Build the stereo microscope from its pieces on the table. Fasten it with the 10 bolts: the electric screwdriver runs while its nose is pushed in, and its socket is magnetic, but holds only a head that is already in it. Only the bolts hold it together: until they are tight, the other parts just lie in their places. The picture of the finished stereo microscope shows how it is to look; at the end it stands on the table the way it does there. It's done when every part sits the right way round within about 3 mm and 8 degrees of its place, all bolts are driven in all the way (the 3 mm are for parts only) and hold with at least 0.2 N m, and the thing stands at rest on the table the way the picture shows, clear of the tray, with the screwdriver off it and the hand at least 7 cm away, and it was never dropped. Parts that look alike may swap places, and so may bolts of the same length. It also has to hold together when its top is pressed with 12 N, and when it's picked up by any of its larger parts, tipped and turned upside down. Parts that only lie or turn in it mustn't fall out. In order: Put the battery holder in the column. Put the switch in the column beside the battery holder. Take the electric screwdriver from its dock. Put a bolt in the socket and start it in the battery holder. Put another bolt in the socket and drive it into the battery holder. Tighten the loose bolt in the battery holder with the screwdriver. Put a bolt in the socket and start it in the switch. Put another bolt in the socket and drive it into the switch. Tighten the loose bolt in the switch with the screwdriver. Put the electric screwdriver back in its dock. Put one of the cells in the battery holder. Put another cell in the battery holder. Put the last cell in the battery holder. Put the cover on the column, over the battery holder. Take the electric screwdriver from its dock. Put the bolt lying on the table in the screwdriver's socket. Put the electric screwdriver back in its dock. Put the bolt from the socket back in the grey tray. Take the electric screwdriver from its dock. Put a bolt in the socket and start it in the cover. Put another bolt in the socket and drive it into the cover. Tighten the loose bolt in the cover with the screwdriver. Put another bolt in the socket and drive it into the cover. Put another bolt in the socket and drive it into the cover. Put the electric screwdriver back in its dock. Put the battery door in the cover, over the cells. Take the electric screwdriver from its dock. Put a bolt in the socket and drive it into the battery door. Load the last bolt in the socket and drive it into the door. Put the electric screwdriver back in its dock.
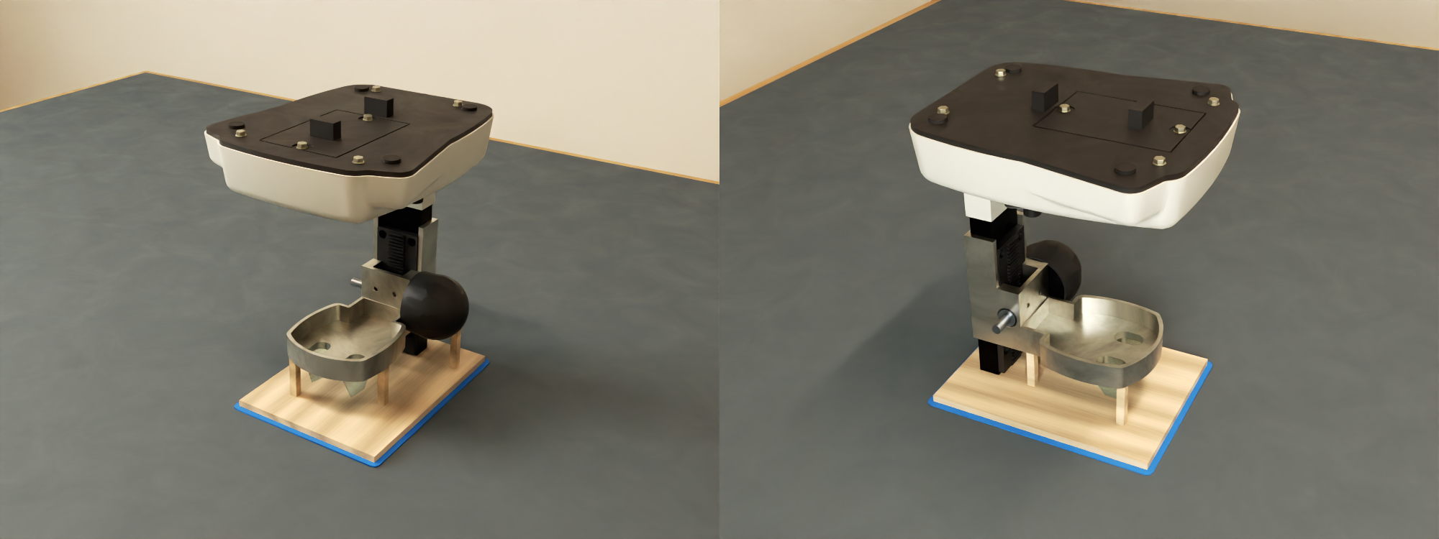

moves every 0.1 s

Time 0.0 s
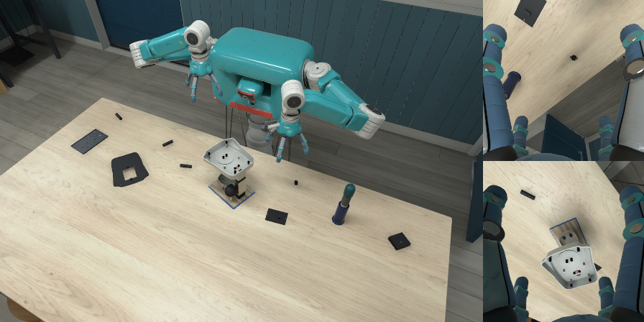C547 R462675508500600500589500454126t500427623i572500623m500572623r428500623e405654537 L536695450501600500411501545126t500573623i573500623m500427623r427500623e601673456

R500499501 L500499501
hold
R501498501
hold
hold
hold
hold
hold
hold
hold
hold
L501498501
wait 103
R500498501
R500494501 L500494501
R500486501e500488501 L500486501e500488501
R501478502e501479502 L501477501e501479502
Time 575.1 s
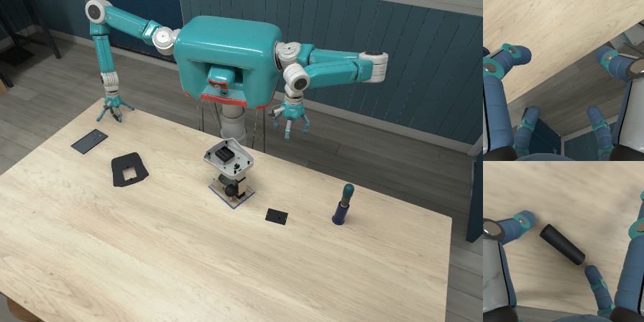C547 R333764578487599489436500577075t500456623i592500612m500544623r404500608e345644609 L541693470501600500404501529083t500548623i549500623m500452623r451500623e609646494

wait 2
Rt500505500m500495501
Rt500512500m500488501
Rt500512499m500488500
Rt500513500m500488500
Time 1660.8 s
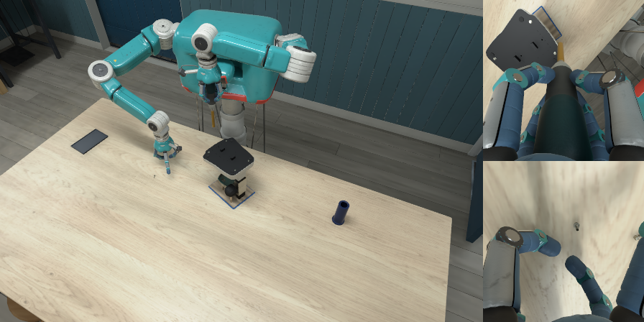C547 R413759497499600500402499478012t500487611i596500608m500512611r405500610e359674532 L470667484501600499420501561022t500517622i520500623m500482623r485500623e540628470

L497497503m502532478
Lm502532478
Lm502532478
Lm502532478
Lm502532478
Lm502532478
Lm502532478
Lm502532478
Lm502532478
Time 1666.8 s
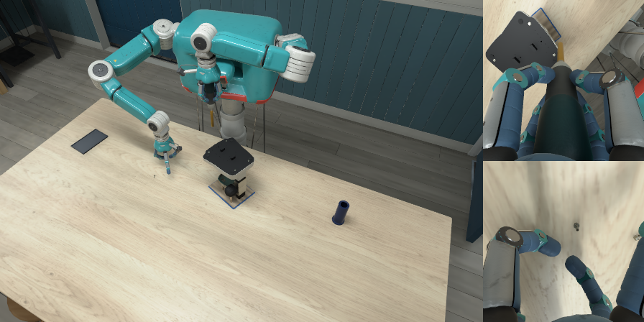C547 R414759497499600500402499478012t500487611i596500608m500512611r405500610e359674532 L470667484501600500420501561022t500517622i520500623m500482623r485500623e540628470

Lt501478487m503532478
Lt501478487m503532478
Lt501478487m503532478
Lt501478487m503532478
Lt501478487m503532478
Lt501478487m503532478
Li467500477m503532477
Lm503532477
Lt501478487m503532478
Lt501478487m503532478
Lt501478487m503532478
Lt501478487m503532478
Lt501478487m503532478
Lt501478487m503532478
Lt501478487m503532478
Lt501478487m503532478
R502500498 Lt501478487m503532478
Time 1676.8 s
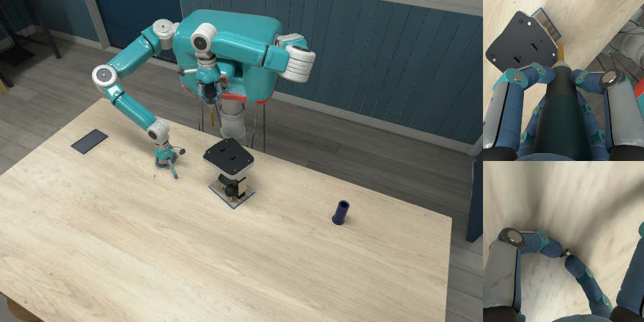C547 R413768494500600500415500448009t500489611i596500608m500512611r406500610e361679532 L470667484501600499420501561022t500517622i520500623m500482623r485500623e540628470

Rt500505500m500495500 Lt501478487m504532478r530501479
Rt500505500m500495500 Lt501478487m504532478r530501479
Rt500505500m500495500 Lt501478487i466501476m504532478r530501479
Rt500502500m500497500 Lt501478487i466501476m504532478
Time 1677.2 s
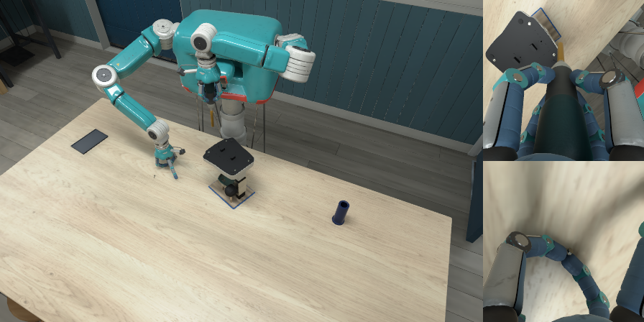C547 R412768494500600500415500448000t500495611i596500608m500507611r406500610e361679532 L470667484501600499420501561022t500517622i520500623m500482623r485500623e540628470

Rt500501498i498500502m500497497r499500499 Lt501478487i466501476m504532478
Rt500501498i495500504m500496497r501500501 Lt501478487i466501476m504532478
Rt500503498m500495497r503500502 Lt501478487i466501476m504532478
Ri495500504r504500503 Lt501478487i466501476m504532478
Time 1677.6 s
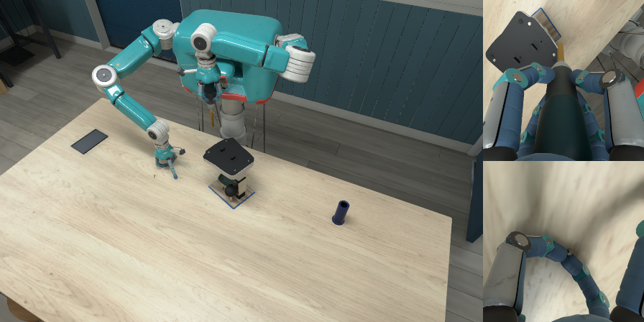C547 R412768494500600500415500448000t500495610i593500611m500506610r406500611e361679532 L470667484501600500420501561022t500517622i520500623m500482623r485500623e540628470

Ri495500504 Lt501478487i466501476m504532478
Ri495500504r505500504 Lt501478487i466501476m504532478
Ri495500504r505500504 Lt501478487i466501476m504532478
Ri495500504 Lt501478487m504532478
Lt501478487m504532478
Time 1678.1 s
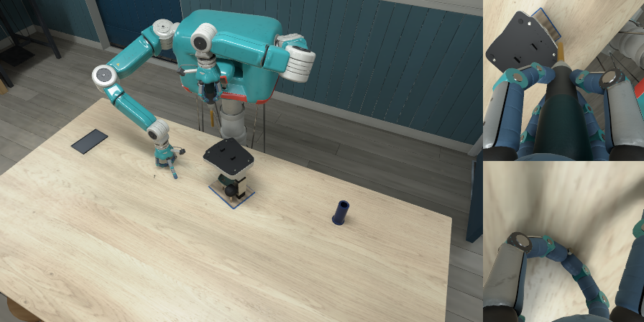C547 R412768494500600500415500448000t500495611i592500613m500506611r408500612e361679532 L470667484501600499420501561022t500517622i520500623m500482623r485500623e540628470

Ri497500502 Lt501478487m504532478
Lt501478487m504532478r529501479
Lt501478487m505532478r529501479
Ri496500503 Lt501478487m505532478r529501479
Ri495500504 Lt501478487m505532478r529501479
Lt501478487m505532478r529501479
Lt501478487m505532478r529501479
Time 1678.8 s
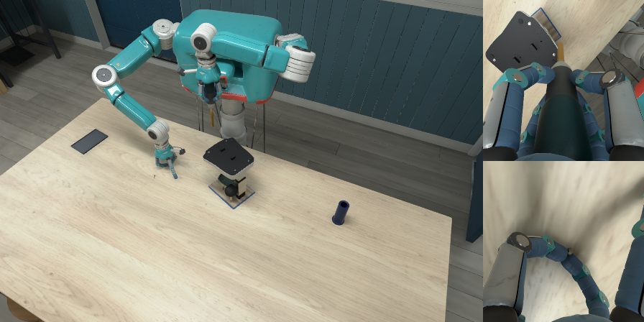C547 R412768494500600500415500448000t500495611i592500613m500506611r408500612e361679532 L470667484501600499420501561022t500517622i520500623m500482623r485500623e540628470

Ri497500502 Lt501478487m505532478r529501479
Lt501478487m505532478r529501479
Rt500502498i498500502m500496497r503500502 Lt501478487m505532478r529501479
Rt500501499i499500501m500498499r501500501 Lt501478487m505532478r529501479
Rt500499500m500501500r500500501 Lt501478487m505532478r529501479
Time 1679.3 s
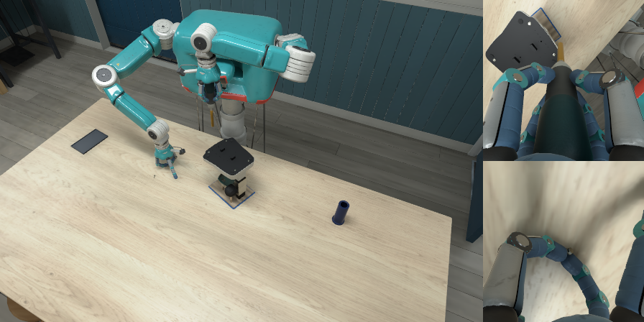C547 R412768494500600500415500448000t500495611i592500612m500506611r408500612e361679532 L470667484501600499420501561022t500517622i520500623m500482623r485500623e540628470

Rt500498500i499500501m500502500 Lt501478487m505532478r529501479
Rt500496500m500504500 Lt501478487m505532478r529501479
Rt500495500m500505500r499500499 Lt501478487m505532478r529501479
Rt500494500i501500499m500506500 Lt501478487m505532478r529501479
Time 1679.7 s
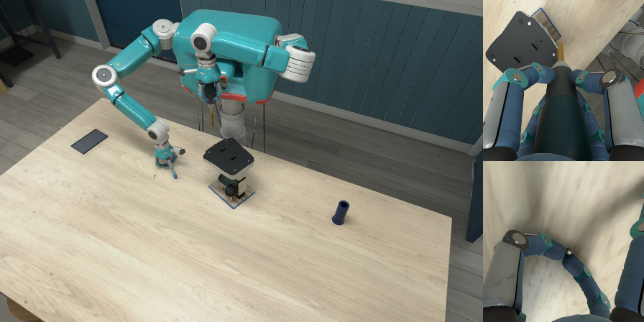C547 R412768494500600500415500448004t500492611i592500612m500509611r408500612e361679532 L470667484501600499420501561022t500517622i520500623m500482623r485500623e540628470

Ri504500496r498500499 Lt501478487i465501475m505532478r529501479
Rr501500500 Lt501478487m505532478r529501479
Ri505500495r496500496 Lt501478487m505532478r529501479
Ri504500496 Lt501478487i466501476m505532478r529501479
